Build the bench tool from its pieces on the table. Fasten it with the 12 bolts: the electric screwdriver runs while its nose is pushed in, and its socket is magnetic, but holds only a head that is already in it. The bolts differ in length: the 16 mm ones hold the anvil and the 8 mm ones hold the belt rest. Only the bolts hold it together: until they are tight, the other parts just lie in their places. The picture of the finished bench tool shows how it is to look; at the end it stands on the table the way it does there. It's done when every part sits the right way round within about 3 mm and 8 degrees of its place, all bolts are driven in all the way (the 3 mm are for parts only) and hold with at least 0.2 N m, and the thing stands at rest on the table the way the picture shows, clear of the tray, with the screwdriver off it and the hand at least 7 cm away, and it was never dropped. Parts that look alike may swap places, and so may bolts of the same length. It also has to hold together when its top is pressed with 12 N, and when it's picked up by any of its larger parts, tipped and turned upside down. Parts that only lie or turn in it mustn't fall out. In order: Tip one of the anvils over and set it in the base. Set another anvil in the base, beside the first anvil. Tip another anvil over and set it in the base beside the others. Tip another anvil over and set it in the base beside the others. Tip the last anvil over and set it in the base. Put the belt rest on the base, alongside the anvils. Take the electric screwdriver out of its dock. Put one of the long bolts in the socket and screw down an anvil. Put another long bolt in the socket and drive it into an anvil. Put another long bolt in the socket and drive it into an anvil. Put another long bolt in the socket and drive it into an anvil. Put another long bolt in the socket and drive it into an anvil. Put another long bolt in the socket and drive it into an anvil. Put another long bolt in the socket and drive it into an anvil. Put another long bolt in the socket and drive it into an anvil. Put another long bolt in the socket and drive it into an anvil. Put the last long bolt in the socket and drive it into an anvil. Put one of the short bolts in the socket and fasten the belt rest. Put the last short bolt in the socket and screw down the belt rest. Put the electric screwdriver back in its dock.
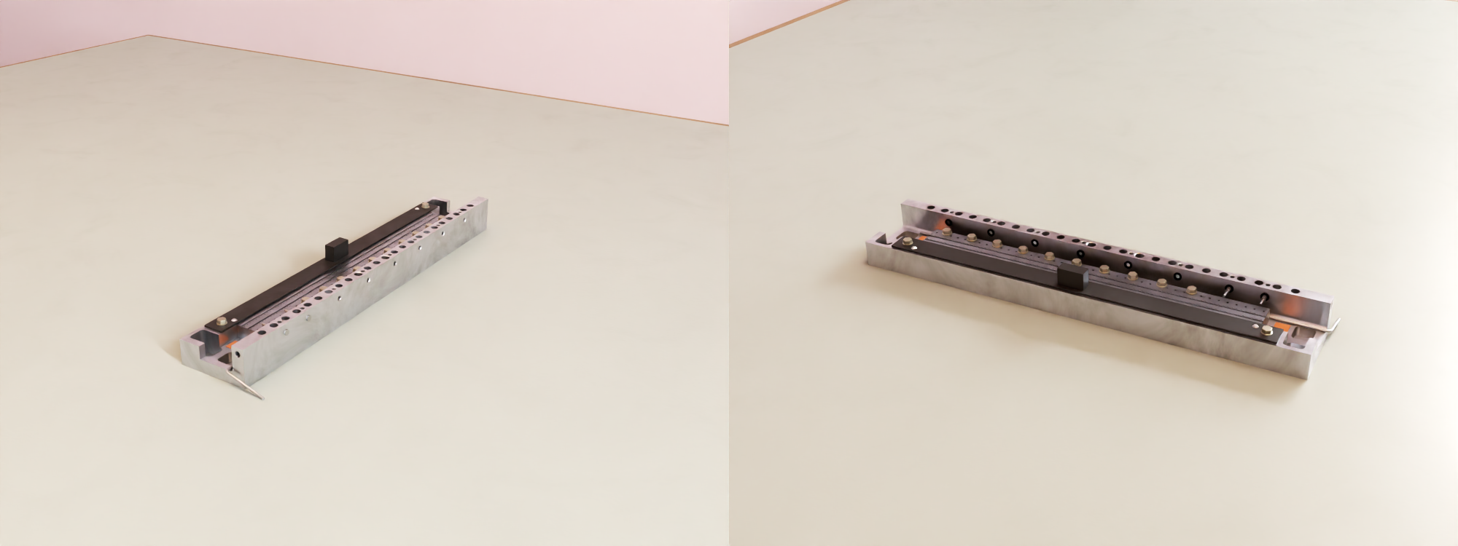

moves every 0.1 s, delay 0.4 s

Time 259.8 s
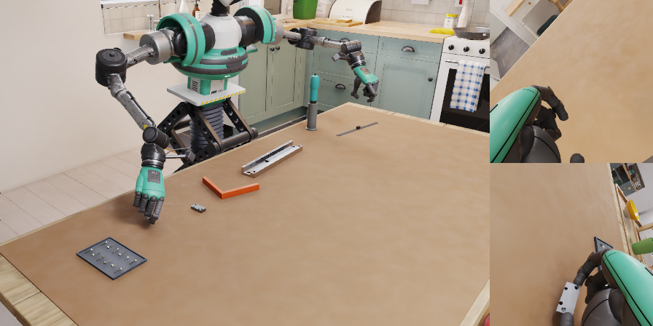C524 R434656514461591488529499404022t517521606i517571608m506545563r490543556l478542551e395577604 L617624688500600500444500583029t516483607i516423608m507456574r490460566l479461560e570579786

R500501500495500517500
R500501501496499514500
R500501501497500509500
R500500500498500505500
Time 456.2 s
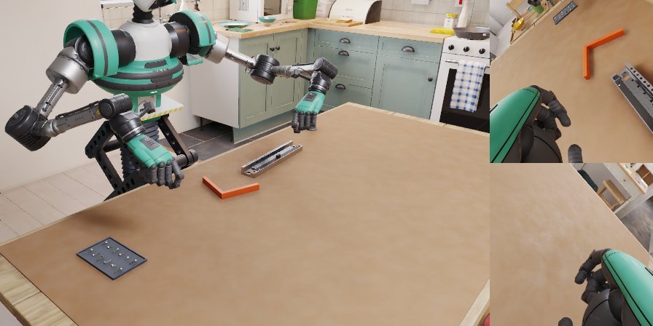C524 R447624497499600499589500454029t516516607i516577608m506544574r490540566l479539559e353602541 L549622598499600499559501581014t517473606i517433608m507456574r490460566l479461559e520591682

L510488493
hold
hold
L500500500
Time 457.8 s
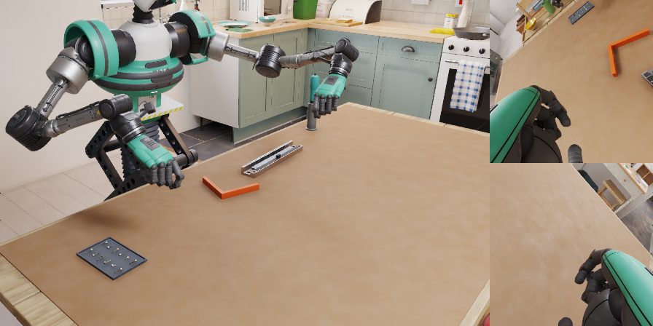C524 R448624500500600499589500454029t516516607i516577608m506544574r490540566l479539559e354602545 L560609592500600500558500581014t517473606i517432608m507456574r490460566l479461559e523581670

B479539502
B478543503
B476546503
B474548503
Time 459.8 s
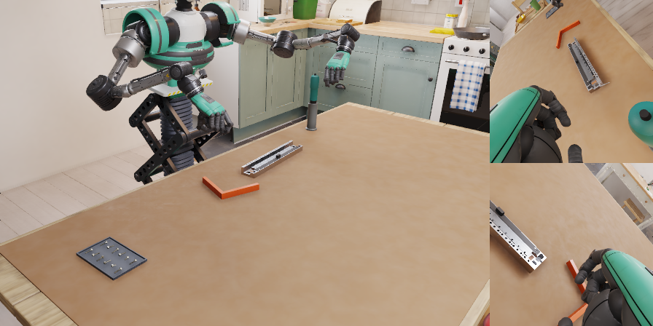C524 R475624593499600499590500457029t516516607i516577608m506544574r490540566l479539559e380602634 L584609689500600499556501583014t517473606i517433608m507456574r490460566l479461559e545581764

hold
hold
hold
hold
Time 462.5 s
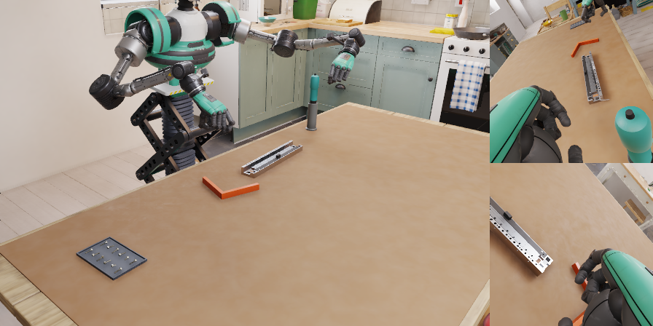C524 R476624595500600499591500457029t516516607i516577608m506544574r490540566l479539559e380602635 L584609694464593494532519593015t517474606i517432608m507456574r490460566l479461559e545581763

L501501506499491516500
L501501506499491516500
L501501506500491516500
L500502506500491516500
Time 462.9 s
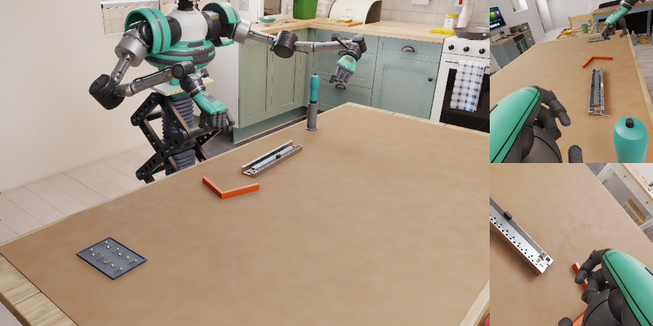C524 R476624595500600499591500457029t516516607i516577608m506544574r490540566l479539559e380602635 L584608695447584487516525596015t517474606i517432608m507456574r490460566l479461559e545582764

L500501506499491515500t500501500
L501501506499490515500
L501500506500490516500
L499500506500491516500
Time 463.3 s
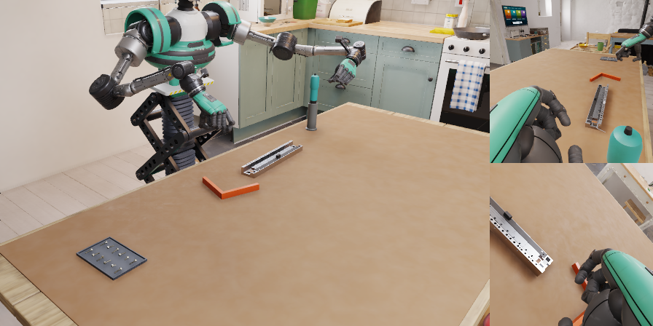C524 R476624595500600499591500457029t516516607i516577608m506544574r490540566l479539559e380602635 L584608698429566477494527596015t517474606i517432608m507456574r490460566l479461559e544585766

L498500505499491516500
L499501506499491516500
L500501506499491516500
L499501506499490516500e491515520
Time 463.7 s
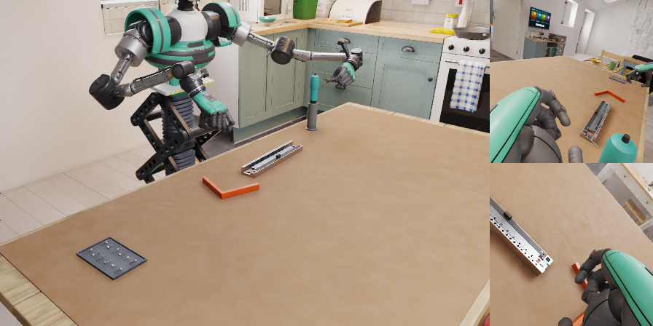C524 R476624595500600499591500457029t516516607i516577608m506544574r490540566l479539559e380602635 L583608699420551467477524594016t517475606i517432608m507456574r490460566l479461559e542592771

L498501506499490516500i500499500
L498502506499491516500
L498503506500491516500
L498502505500491515500
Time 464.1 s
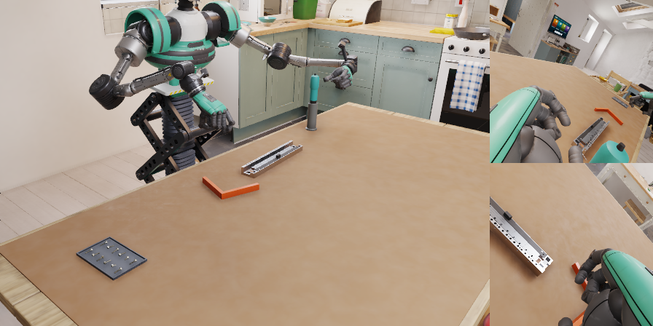C524 R476624595500600499591500457029t516516607i516577608m506544574r490540566l479539559e380602635 L583608701416531455458518589016t517475606i517432608m507456574r490460566l479461559e538599779

L498501504499492514500
L498501503499493512500
L499500503500495508500
L500500502500498504500
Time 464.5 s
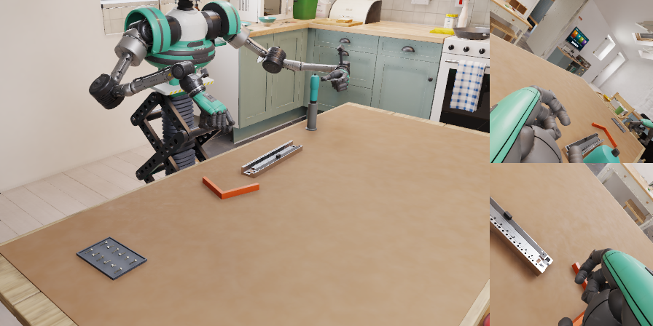C524 R476624595500600499591500457029t516516607i516577608m506544574r490540566l479539559e380602635 L582608703419509442442505581017t517475606i517431608m507456574r490460566l479461559e533605787

hold
hold
hold
hold
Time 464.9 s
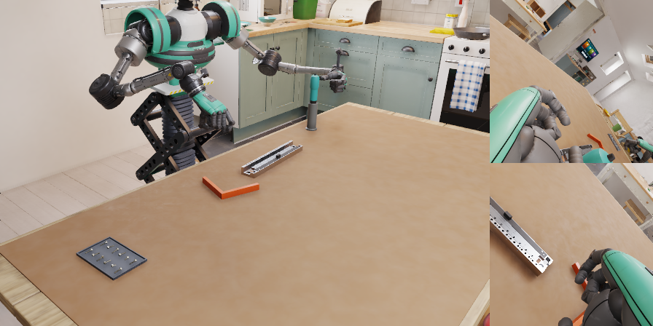C524 R476624595500600499591500457029t516516607i516577608m506544574r490540566l479539559e380602635 L582607704422500437437500578017t517475606i517431608m507456574r490460566l479461559e530608791

L499499500
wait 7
L500500500
Lt505498502i499494503m499500503
Lt525485504i501472509m499499521r500501511l500501503
Lt543467498i505447502m497464549r497486541l499499520
Lt543452484i513440487m498411537r492440552l488471543
Lt525452475i512459482m501397500r488399518l475428529
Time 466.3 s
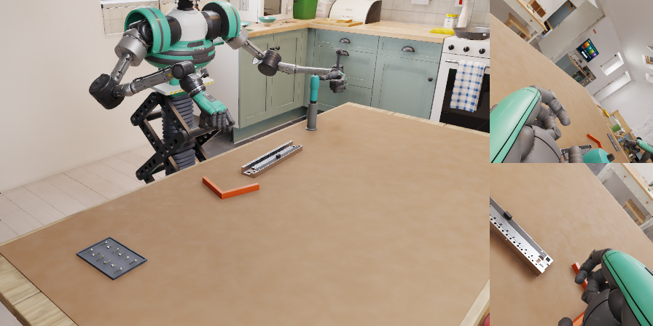C524 R476624595500600499591500457029t516516607i516577608m506544574r490540566l479539559e380602635 L582608704422500437437499578017t518475606i517430608m507456574r490460566l479461559e530608791

Lt508471482i510480484m503431477r491415488l474423501
Lt499486491i507492490m502471478r496458477l484452482
Lt497495498m500490489r498485485l496484486
Lt498497499m500496495r499493492l498494492
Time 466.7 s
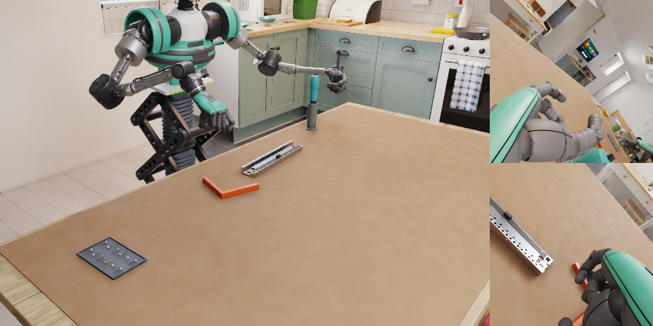C524 R476624595500600499591500457029t516516607i516577608m506544574r490540566l479539559e380602635 L582608704422500437437500578041t568435601i526367607m503392627r484422620l474445597e530608791

hold
hold
Ll500499499
hold
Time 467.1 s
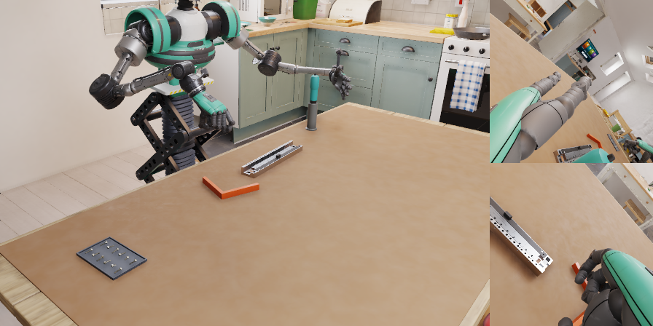C524 R476624595500600499591500457029t516516607i516577608m506544574r490540566l479539559e380602635 L582608704422500437437500578048t570413587i534356597m506344599r477354595l452380586e530608791

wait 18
L492499499
L483499497
L473499496
L466498495
L467498495499500500500e484508520
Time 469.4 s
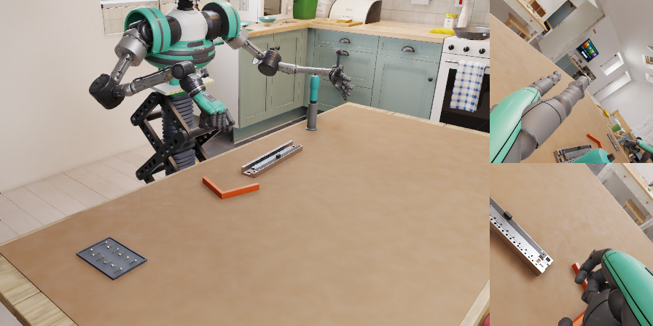C524 R476624595500600499591500457029t516516607i516577608m506544574r490540566l479539559e380602635 L582608704422500437437500578048t569412587i534356596m506343598r477352593l451376582e529609792

L475499496
L483500497
L488500498
L490500499
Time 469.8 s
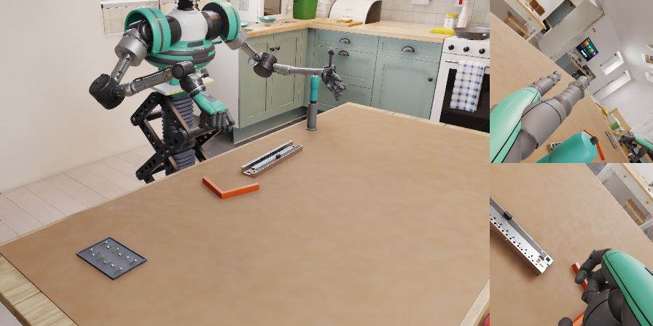C524 R476624595500600499591500457029t516516607i516577608m506544574r490540566l479539559e380602635 L568607702422500437437500578048t569412587i534356596m506343598r477352594l451376582e522613800

L491500499
L490501499
L490500498
L493499499
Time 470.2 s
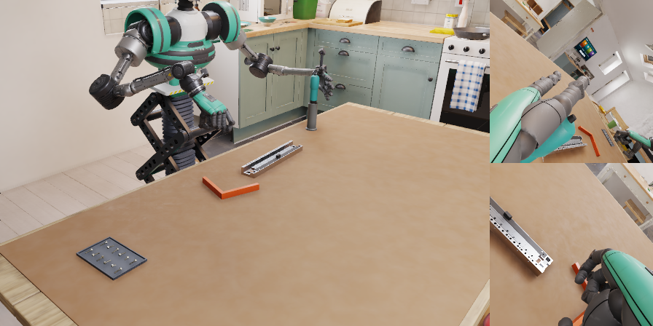C524 R476624595500600499591500457029t516516607i516577608m506544574r490540566l479539559e380602635 L562607701422500437437500578048t569412587i534356596m506343598r477352594l451376582e519614803

hold
L500500500
hold
hold
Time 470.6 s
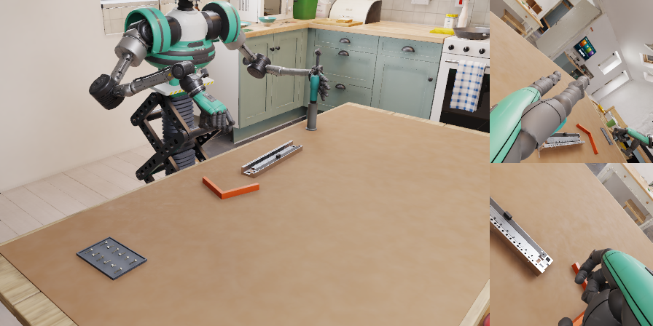C524 R476624595500600499591500457029t516516607i516577608m506544574r490540566l479539559e380602635 L558607700422500437437500578048t569412587i534356596m506343598r477352594l451376582e517615805

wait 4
Lt500500499i499499499m500501501
Lt499498498i495518513m500512511r501503503l500501501
Lt498495496i491544516m499538521r504524518l504510510
Lt496494495i491555506m499559513r508550519l511529516
Lt496495496i495540494m499553499r508559505l515544510
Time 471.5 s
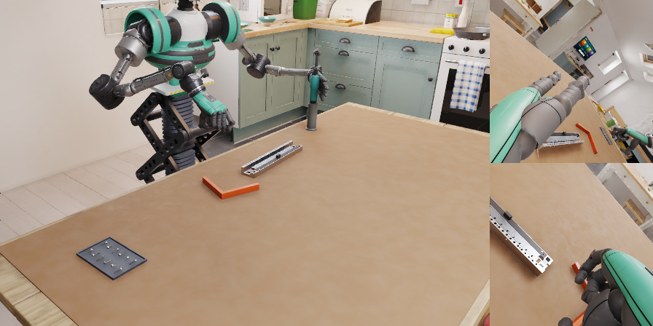C524 R476624595500600499591500457029t516516607i516577608m506544574r490540566l479539559e380602635 L558607700422500437437500578047t569412587i534356596m506344599r477352594l451376582e517615804

Lt498497497m500530492l511536499
Lt499498498i499506497l506521495
Lm500504498r501506496
Ll501505498
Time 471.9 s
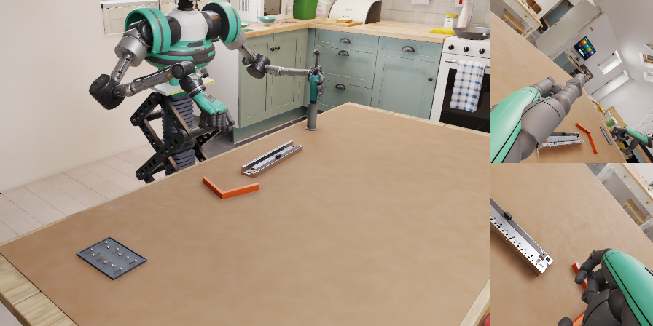C524 R476624595500600499591500457029t516516607i516577608m506544574r490540566l479539559e380602635 L558607700422500437437500578000t565406581i524414608m505404616r485404614l462408598e517615804

Ll501504498
Ll500504497
hold
Li500506497m500507497r500507497
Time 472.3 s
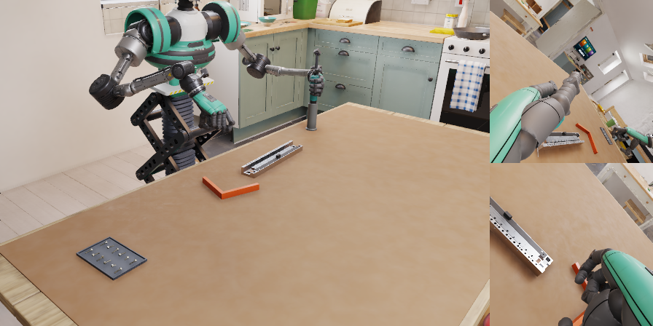C524 R476624595500600499591500457029t516516607i516577608m506544574r490540566l479539559e380602635 L558607700422500437437500578000t564404579i523420605m505416611r487421606l468429593e517615804

Li500513493m500514492r500514492l500499501
Li500512493m500514492r501513492
Li500511492m500513491r501512491
Li500509491m500511490r501510490
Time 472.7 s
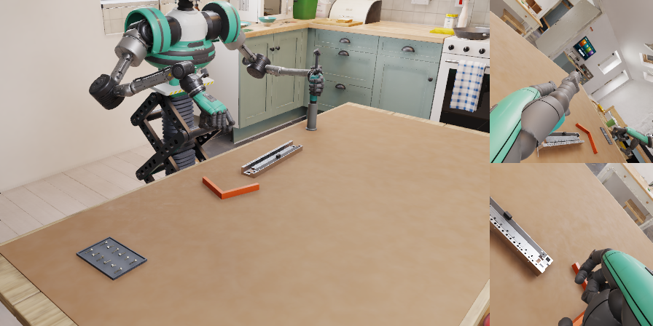C524 R476624595500600499591500457029t516516607i516577608m506544574r490540566l479539559e380602635 L558607700422500437437500578000t564404579i523421604m505418610r487424605l468433590e517615804

Li500508490m500509489r500508489
Li500507490m500507489r500499501
Li499500500m500506489
Li499500499m501506491r500499501l500502498
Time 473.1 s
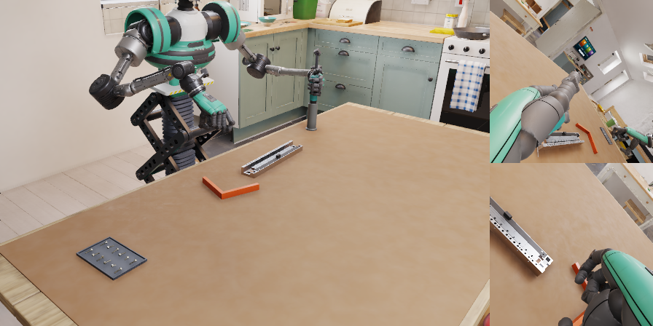C524 R476624595500600499591500457029t516516607i516577608m506544574r490540566l479539559e380602635 L558607700422500437437500578000t564404579i523436595m505435599r488440594l468432591e517615804

Li499500499m500501499l501505496
Lm500501499
Li500501498m500501498r500502498l500503498
Li500502498m500501498r500502498l500503498
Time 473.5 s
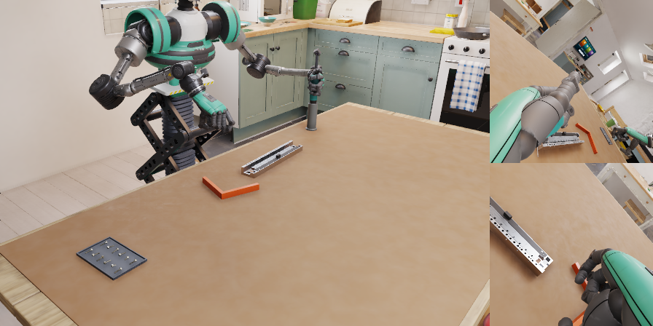C524 R476624595500600499591500457029t516516607i516577608m506544574r490540566l479539559e380602635 L558607700422500437437500578000t564404579i523442588m505444588r488441592l468432591e517615804

Lr500502497l500503498
Li500502498l501503498
hold
Li499501498r500501498
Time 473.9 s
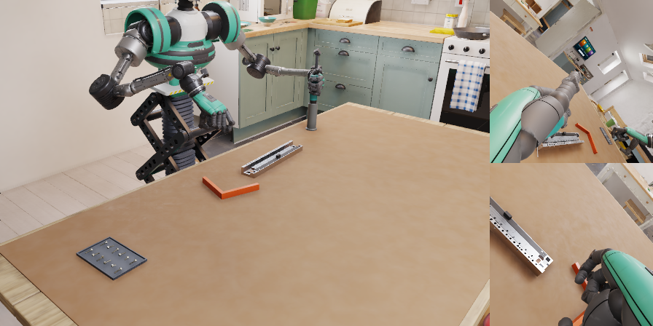C524 R476624595500600499591500457029t516516607i516577608m506544574r490540566l479539559e380602635 L558607700422500437437500578000t564404579i523442588m505445588r488443590l469437587e517615804

Lm500501498l500501499
hold
Le487518483
Lr500501498
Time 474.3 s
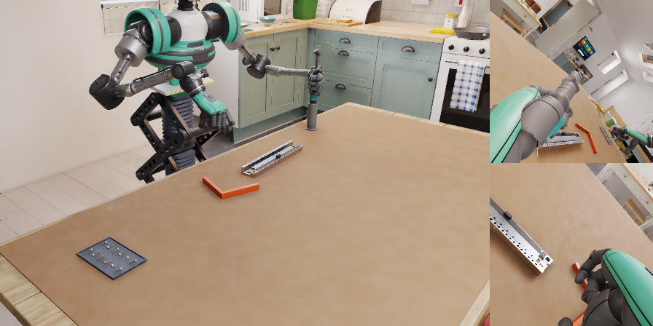C524 R476624595500600499591500457029t516516607i516577608m506544574r490540566l479539559e380602635 L558607700422500437437500578000t564404579i523443587m505445588r488445588l470439585e517615804

Lm500501498
hold
L500497502
L500492501r500501498
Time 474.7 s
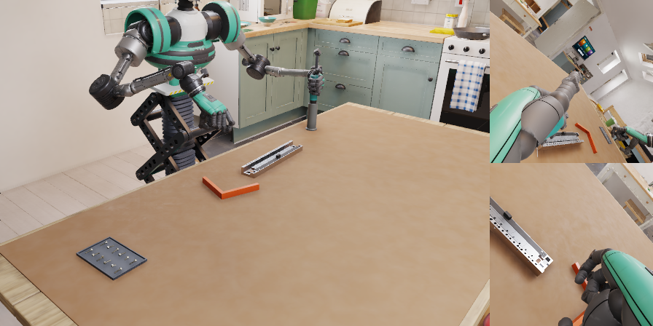C524 R476624595500600499591500457029t516516607i516577608m506544574r490540566l479539559e380602635 L558607700422499437437501578000t564404579i522443587m505445588r488445588l470440585e514620799

L500486501
L500482501i500501498m500501497
L500479501r500501498
L500474500
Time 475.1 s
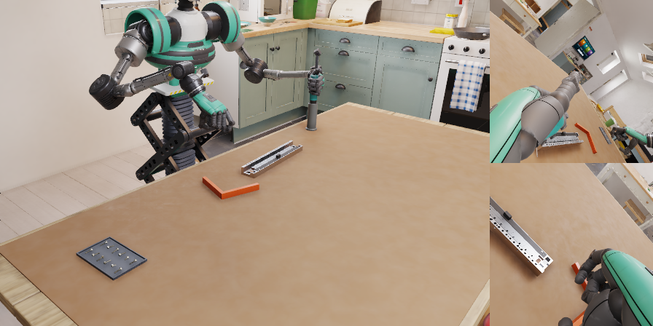C524 R476624595500600499591500457029t516516607i516577608m506544574r490540566l479539559e380602635 L558607700422499438438500578000t564404579i522444587m505446588r488445588l470440585e514619800

L500470500i501501498m500501497l500501499
L499468501r500501498
L499466502
L499466501
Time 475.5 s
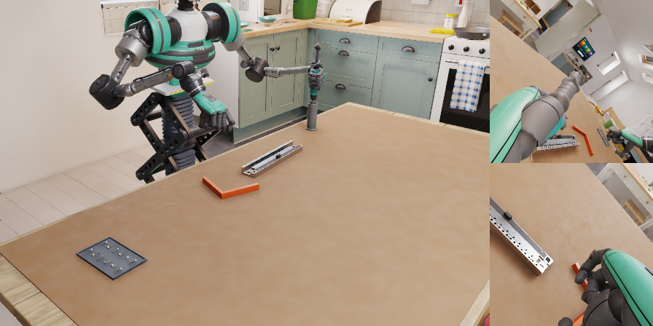C524 R476624595500600499591500457029t516516607i516577608m506544574r490540566l479539559e380602635 L558597700422499437437500578000t564404579i522444587m505447587r488446587l470440584e516617801

L500468500i499501498m500501497
L501473500r500501498
L501481500
L500490500i500501497m500501497l500501499
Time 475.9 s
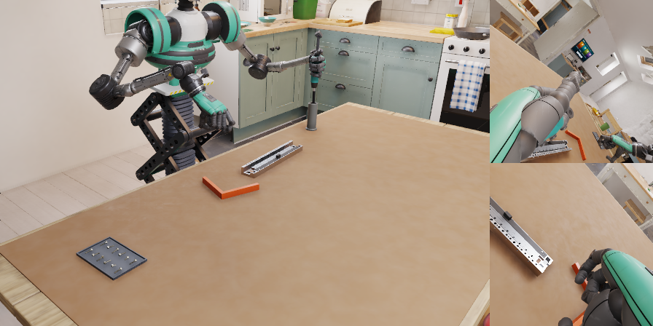C524 R476624595500600499591500457029t516516607i516577608m506544574r490540566l479539559e380602635 L558583700422499437437500578000t564404579i523445587m505447587r488447587l470441584e520613802

Lr500501498
hold
hold
Lr500501498
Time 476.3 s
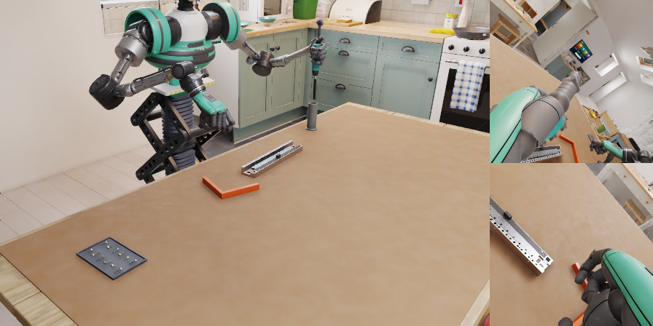C524 R476624595500600499591500457029t516516607i516577608m506544574r490540566l479539559e380602635 L558575700422499437437500578000t564404579i522445586m505448586r488448586l470441584e523611802

L500499500501500499500
hold
Lm500501497r500501498
hold
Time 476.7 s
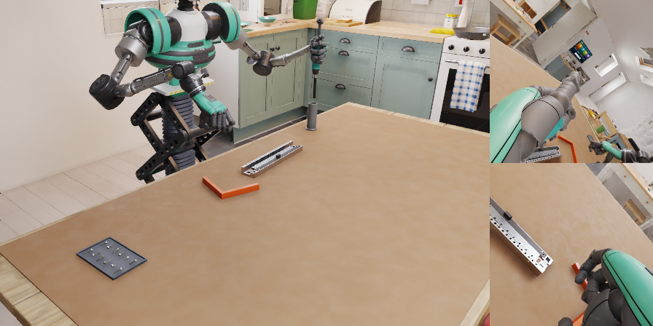C524 R476624595500600499591500457029t516516607i516577608m506544574r490540566l479539559e380602635 L558575700422499437437500578000t564404579i523446586m505448586r488448586l470442583e523611802

hold
Ll500501499
Lr500501498
hold
hold
